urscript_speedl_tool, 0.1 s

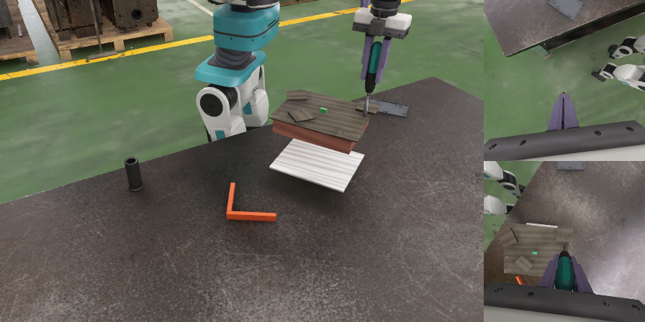R 345 489 1048, 0 100 -1, 85 -1 -53, 27. L 506 540 1799, 0 100 1, -96 0 -28, 2. Base. Camera 802, 0 59 81, 100 0 0

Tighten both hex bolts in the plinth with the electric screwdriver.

speedl(in_tool([0.001, -0.001, -0.004, 0.00, 0.00, 0.00]), a=5) # right
rq_move(255) # right
speedl(in_tool([0.000, 0.000, 0.000, 0.00, 0.00, 0.00]), a=5) # left
rq_move(255) # left
set_base([0.000, 0.000, 0.00])
